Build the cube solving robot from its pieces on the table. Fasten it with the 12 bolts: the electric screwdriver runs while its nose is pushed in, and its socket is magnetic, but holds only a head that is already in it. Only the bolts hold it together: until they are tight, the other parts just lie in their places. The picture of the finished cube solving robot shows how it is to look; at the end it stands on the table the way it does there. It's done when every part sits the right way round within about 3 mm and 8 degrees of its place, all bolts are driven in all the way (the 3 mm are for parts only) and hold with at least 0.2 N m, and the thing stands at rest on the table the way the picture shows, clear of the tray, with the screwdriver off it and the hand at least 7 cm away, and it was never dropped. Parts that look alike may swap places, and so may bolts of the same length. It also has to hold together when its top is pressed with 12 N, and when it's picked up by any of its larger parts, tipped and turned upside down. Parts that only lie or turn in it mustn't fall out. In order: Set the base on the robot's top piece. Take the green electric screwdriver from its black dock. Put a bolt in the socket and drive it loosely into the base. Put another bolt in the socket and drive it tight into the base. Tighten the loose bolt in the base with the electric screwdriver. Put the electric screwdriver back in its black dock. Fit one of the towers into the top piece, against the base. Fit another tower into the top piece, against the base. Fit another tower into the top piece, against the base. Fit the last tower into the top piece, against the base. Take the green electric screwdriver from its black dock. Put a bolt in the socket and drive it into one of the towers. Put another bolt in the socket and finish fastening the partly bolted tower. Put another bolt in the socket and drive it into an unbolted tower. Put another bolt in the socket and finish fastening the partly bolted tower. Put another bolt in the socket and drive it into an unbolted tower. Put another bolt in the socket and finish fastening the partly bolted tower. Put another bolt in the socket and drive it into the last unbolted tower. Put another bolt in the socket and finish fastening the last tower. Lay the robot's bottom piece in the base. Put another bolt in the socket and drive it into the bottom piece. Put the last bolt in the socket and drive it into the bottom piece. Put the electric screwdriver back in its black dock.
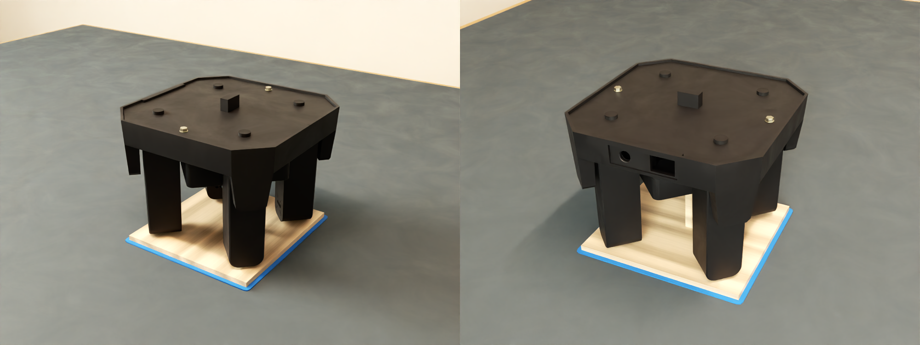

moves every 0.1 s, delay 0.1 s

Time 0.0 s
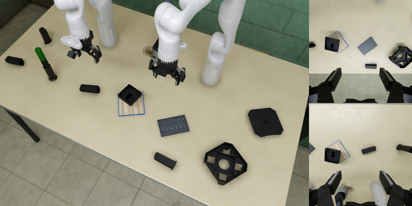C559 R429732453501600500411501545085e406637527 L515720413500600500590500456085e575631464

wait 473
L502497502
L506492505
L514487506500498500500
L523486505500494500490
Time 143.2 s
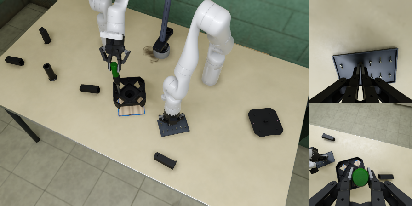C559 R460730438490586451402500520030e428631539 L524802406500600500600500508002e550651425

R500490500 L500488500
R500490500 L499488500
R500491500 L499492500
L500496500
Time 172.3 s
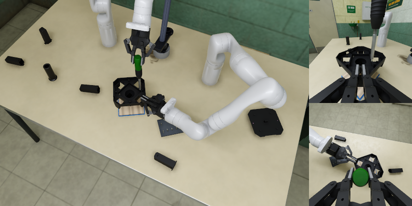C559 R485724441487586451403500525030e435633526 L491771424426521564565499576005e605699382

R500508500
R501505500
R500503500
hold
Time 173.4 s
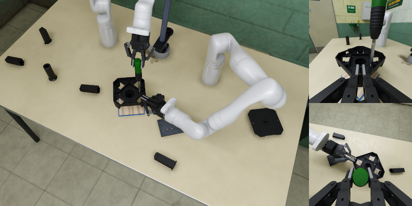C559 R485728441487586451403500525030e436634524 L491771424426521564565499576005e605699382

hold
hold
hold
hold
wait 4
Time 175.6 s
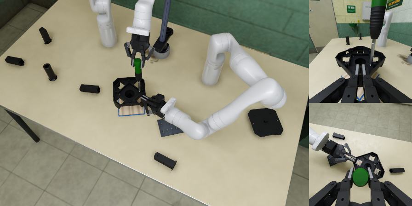C559 R485728441487586451403500525030e436634524 L491771424426521564565499576005e605699382

hold
hold
hold
hold
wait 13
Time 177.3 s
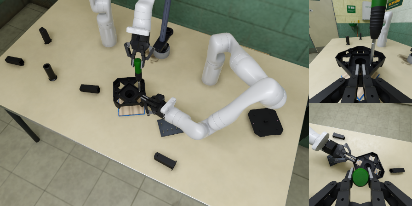C559 R485728441487586451403500525030e436634524 L491771424426521564565499576005e605699382

hold
hold
hold
hold
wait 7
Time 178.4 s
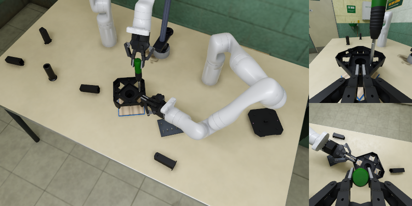C559 R485728441487586451403500525030e436634524 L491771424426521564565499576005e605699382

hold
hold
R500501499
R500502499
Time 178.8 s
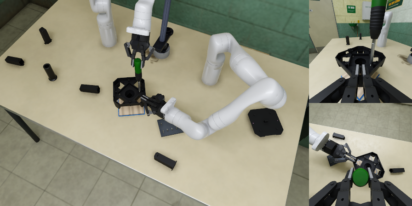C559 R485728440487586451403500525030e436634524 L491771424426521564565499576005e605699382

R500504500
R500503501
R500503500
R500502500
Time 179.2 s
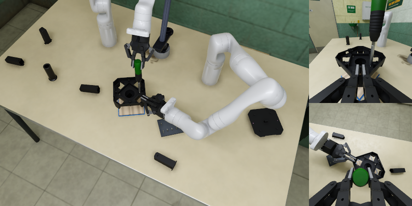C559 R485730440487586451403500525030e436634524 L491771424426521564565499576005e605699382

hold
hold
R500501500
hold
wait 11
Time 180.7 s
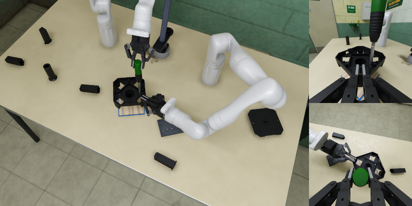C559 R485730440487586451403500525030e436634524 L491771424426521564565499576005e605699382

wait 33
R500500500
hold
R500499499
hold
hold
R500499499
hold
R500500499
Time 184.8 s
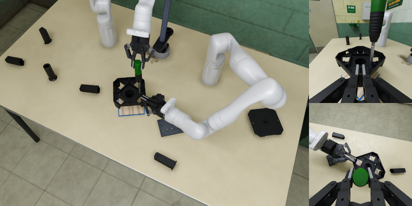C559 R485730440487586451403500525030e436634523 L491771424426521564565499576005e605699382

hold
R500500500
hold
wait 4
Re503499503
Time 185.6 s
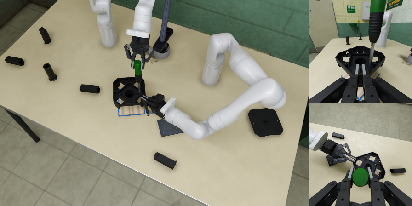C559 R485730440487586451403500525030e436634523 L491771424426521564565499576005e605699382

hold
hold
hold
hold
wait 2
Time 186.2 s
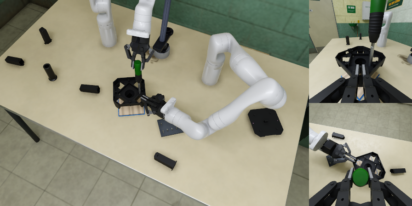C559 R485730440487586451403500525030e437634524 L491771424426521564565499576005e605699382

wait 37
R500502500
R500504500
R500506501
R501506501
R500508501
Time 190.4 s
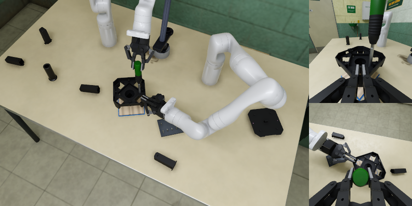C559 R485731440487586450403500525030e437634523 L491771424426521564565499576005e605699382

hold
R499506500
R500506500
R500507500
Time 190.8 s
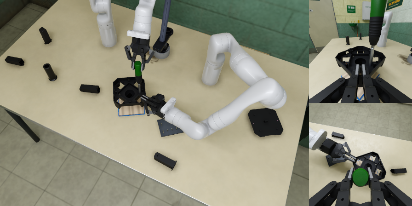C559 R485732440487586451403500525030e437634523 L491771424426521564565499576005e605699382

hold
hold
R499506500
R499507500
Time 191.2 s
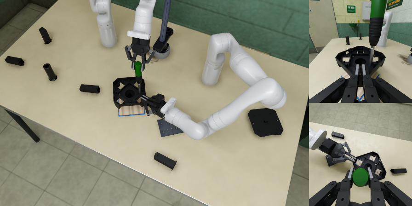C559 R485732440487586451403500525030e437634523 L491771424426521564565499576005e605699382

hold
hold
R499507500
hold
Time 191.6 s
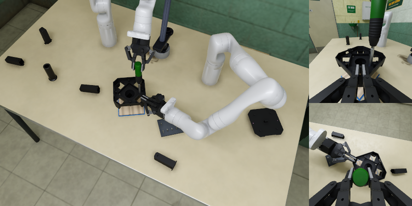C559 R485733440487586451403500525030e437634523 L491771424426521564565499576005e605699382

hold
R500507500
hold
hold
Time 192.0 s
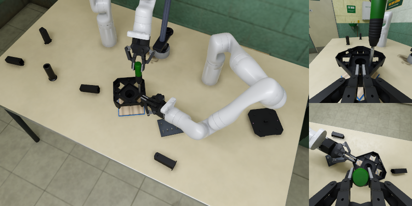C559 R485733440487586451403500525030e437634522 L491771424426521564565499576005e605699382

R499507500
hold
R499507500
hold
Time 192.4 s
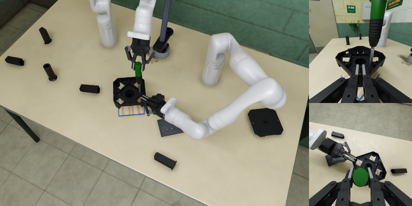C559 R485733440487586451403500525030e437634522 L491771424426521564565499576005e605699382

hold
R499507500
hold
R499507500
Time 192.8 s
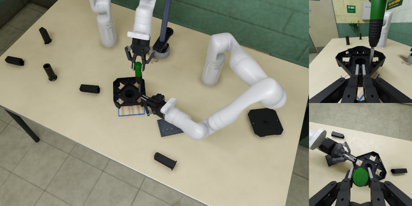C559 R485733440487586451403500525030e437634522 L491771424426521564565499576005e605699382

hold
R499508500
hold
hold
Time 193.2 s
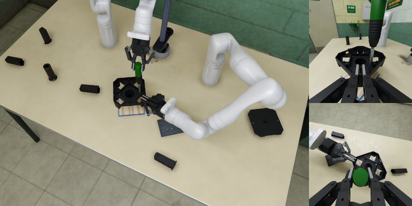C559 R485733440487586451403500525030e437634522 L491771424426521564565499576005e605699382

R499507500
R499507500
hold
hold
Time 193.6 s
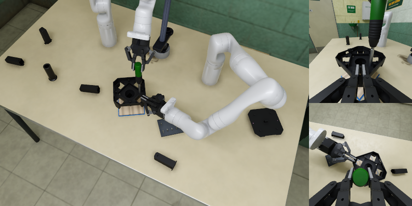C559 R485733440487586451403500525030e437634522 L491771424426521564565499576005e605699382

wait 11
R499508500
hold
R499507500
hold
hold
hold
hold
hold
hold
Re503500501
hold
hold
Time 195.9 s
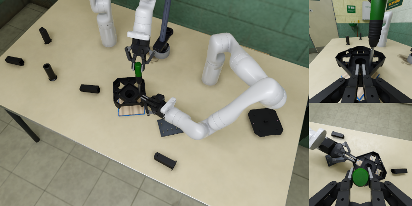C559 R485733440487586451403500525030e438634523 L491771424426521564565499576005e605699382

hold
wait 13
R499507500500499499500 L500501500
R499506500500497499500
R500505500500495500500 L500502500
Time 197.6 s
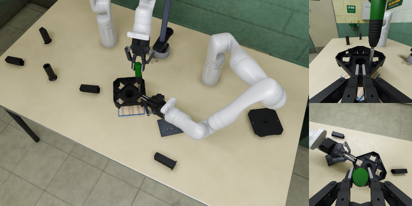C559 R485733440489586451403500523030e437634524 L491771424426521564565499576005e605699382

R500504500 L500504500
R499502500500499499500 L501505500
R499501500 L501505500
R500500500
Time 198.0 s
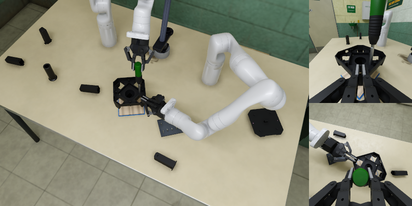C559 R485733440490586450402500520030e436634525 L491772424426520564565499576005e605700381

R500496500 L500503500
R500493500
R500493500
R501495500
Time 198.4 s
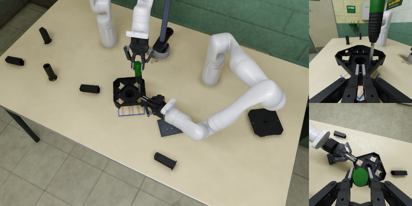C559 R485731440490586450402501520030e436633526 L491773424426520564565500576005e605701381

hold
hold
R500499500
hold
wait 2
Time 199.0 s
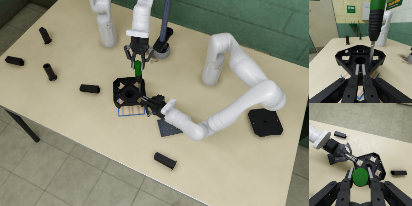C559 R485731440490586450402501520030e436633526 L491773424426520564565499576005e605701381

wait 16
R500497500
R500494500
R498488500
R495481500
R488478500500499500500
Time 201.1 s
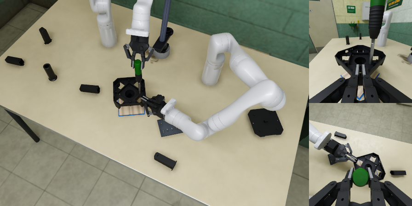C559 R485727440490586450402501520030e435633528 L491773424426520564565499576005e605701381

R479478499500497500500
R469485497500496500500
R464493497500496500500
R464503498500496500500
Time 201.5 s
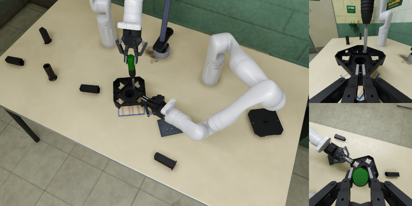C559 R474720439493586450401501515030e432631540 L491773424426520564565499576005e605701381

R468509498500497500500
R474513499500498500500
R481514499
R489511500
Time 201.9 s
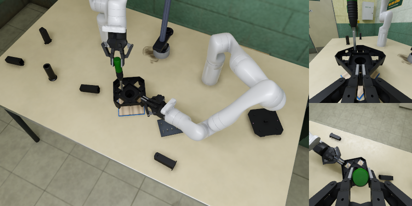C559 R462724438495586450401501511030e432630545 L491773424426520564565499576005e605701381

R496508500
R499504500
R500502501
hold
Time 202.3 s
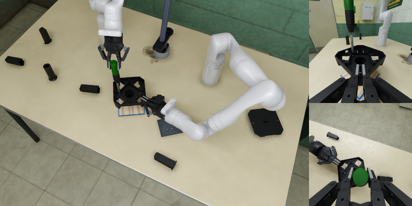C559 R460728438495586450401501511030e431630545 L491773424426520564565499576005e605701381

R500499500
hold
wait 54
R500500500
hold
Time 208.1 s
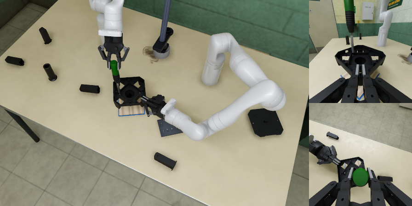C559 R460728438495586450401501511030e431630545 L491773424426520564565499576005e605701381

R500501500
R500501500
R500502499
R500503499
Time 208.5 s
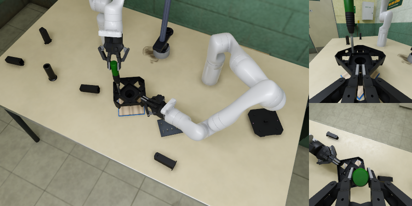C559 R460729438495586450401501511030e431630544 L491773424426520564565499576005e605701381

R500504500
R500504500500499500500
R500504500
R500503501
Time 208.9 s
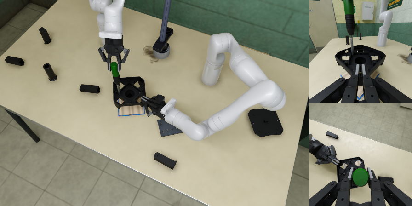C559 R460731438495586450401501510030e431631543 L491773424426520564565499576005e605701381

R500501501
hold
hold
hold
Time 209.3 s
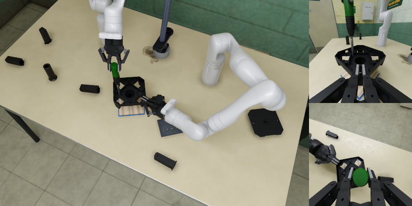C559 R460731438495586450401501510030e431631543 L491773424426520564565499576005e605701381

hold
hold
hold
hold
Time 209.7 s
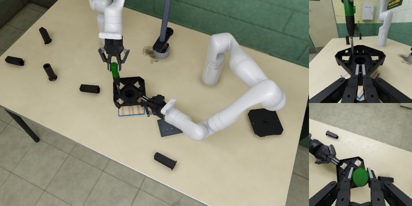C559 R460731438495586450401501511030e431631543 L491773424426520564565499576005e605701381

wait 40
R501500500
R501500499
hold
hold
hold
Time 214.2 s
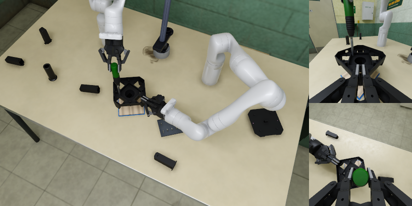C559 R460731438495586450401500511030e431631542 L491773424426520564565499576005e605701381

hold
hold
hold
hold
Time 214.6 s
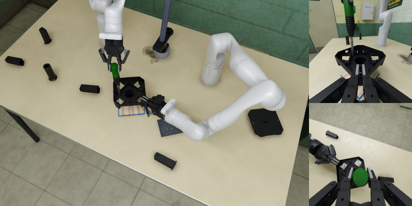C559 R460731438495586450401501511030e431631542 L491773424426520564565499576005e605701381

hold
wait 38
R500501500
R500504500
R500506500
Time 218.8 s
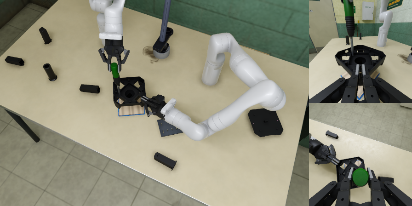C559 R460732438495586450401501511030e431631542 L491773424426520564565499576005e605701381

R500507500
R500507500
R499506500
R499506501
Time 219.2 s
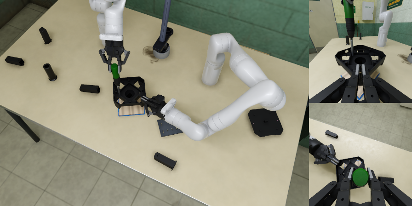C559 R460733438495587450401500510030e431631541 L491773424426520564565499576005e605701381

R499506501
R499506500
hold
R499506500
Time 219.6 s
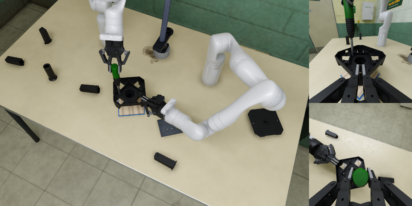C559 R460733438495587450401500510030e431631541 L491773424426520564565499576005e605701381

R499507501
hold
hold
hold
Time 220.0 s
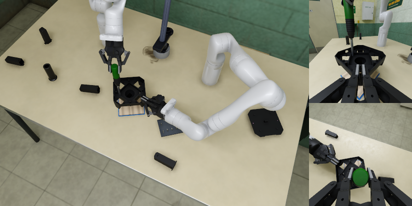C559 R460733438495586450401500510030e431631541 L491773424426520564565500576005e605701381

hold
R499507500
hold
hold
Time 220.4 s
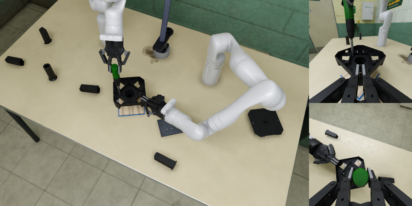C559 R460733438495587450401500510030e431631541 L491773424426520564565499576005e605701381

hold
hold
hold
hold
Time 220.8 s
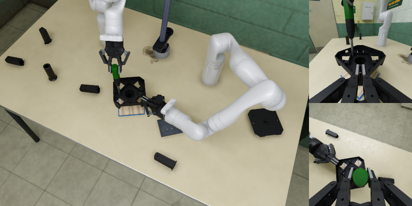C559 R460733437495586450400500510030e431631541 L491773424426520564565500576005e605701381

R499507501
hold
hold
hold
hold
